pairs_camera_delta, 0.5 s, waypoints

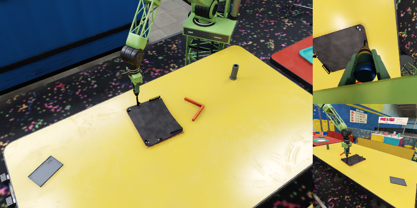R -115 -81 1526, 3 68 73, -44 -65 62, 36. Base. Camera 1971, -3 -68 -73

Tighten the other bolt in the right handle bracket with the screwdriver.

position x=-5 y=+3 z=-1 rotation rx=+0.2 ry=+0.7 rz=-0.7 grip=-10
